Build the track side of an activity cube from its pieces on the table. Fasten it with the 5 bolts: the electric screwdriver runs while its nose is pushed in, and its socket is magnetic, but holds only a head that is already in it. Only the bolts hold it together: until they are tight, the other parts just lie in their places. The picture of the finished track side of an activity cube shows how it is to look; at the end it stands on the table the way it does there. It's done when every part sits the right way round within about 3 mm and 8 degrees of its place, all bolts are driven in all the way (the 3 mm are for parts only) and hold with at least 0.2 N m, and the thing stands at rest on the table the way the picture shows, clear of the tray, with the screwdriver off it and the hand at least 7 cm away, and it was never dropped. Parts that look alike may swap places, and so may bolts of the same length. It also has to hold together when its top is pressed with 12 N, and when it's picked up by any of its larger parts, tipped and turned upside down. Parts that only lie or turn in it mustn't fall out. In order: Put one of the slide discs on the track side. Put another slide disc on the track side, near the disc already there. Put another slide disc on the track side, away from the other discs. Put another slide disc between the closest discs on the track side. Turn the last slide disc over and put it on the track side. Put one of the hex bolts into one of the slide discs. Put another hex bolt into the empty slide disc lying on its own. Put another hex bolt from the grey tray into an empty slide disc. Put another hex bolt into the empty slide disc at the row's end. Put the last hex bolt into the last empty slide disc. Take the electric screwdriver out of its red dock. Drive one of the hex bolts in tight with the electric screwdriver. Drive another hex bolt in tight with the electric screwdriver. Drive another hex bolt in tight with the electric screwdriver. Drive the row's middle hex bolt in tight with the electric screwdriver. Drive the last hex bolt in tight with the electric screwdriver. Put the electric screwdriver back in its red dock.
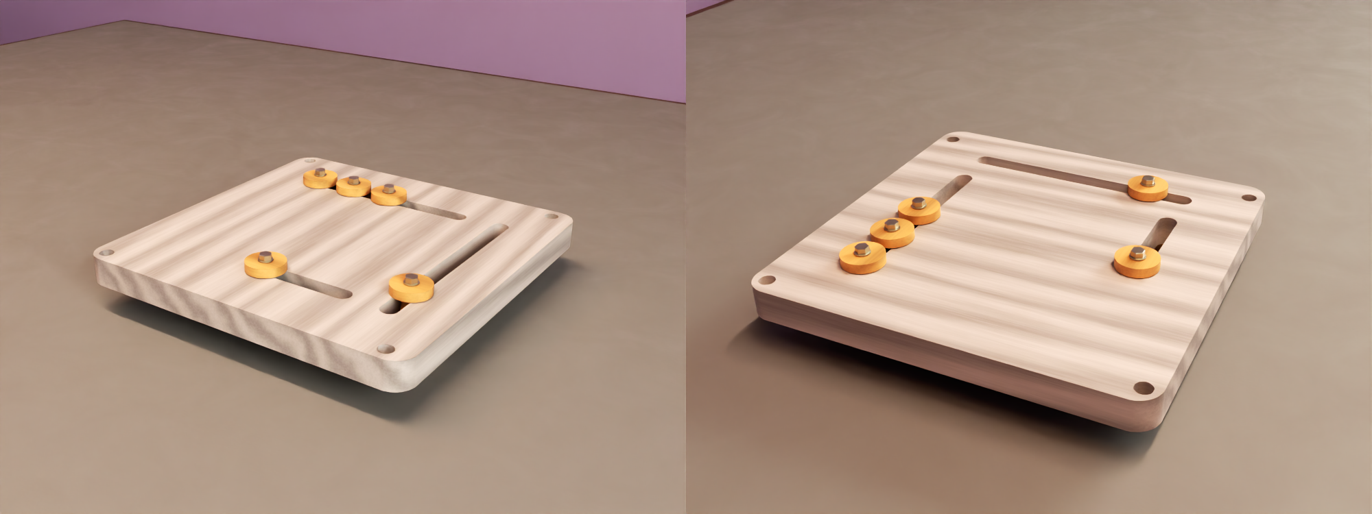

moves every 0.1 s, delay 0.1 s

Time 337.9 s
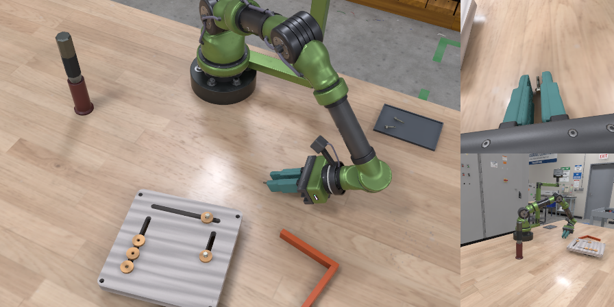C551 R524740425417547528532500595015e531658445

hold
hold
hold
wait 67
R500498500
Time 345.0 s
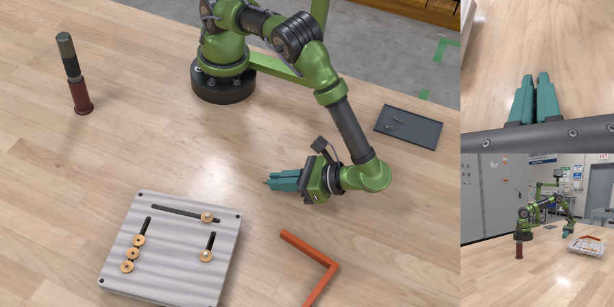C551 R524740425417547528532500595008e531658445

R499494499
R495489497499501498500
R490483495498502495500
R485480492497503491500
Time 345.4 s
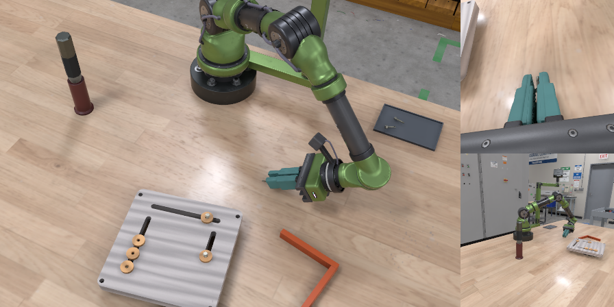C551 R523737424418549529533500594008e530656446

R480479488495504488500
R474481485494505486500
R471484482493506484500
R470487481493506483500
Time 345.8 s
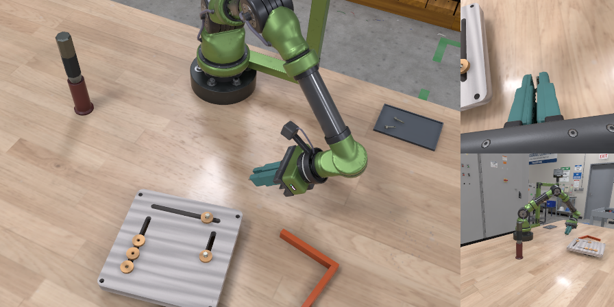C551 R513728418431566529539500592008e517643448

R470489481492506484500
R470491482492506484500
R470492483491506484500
R469493483491506484500e464487514
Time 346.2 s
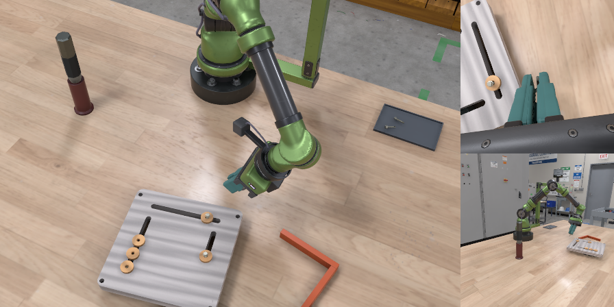C551 R500724410452584526548500588008e501634453

R469494482491505484500
R469494482490505485500
R470494483489506485500
R470495483489506485500
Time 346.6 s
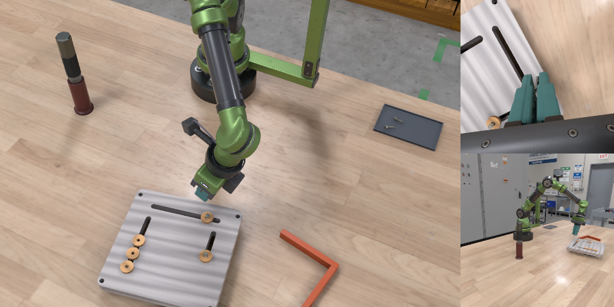C551 R487721403475595516555500584008e487630459

R471496482489506485500
R471497482489506486500
R471498483489506486500
R471499483488506486500
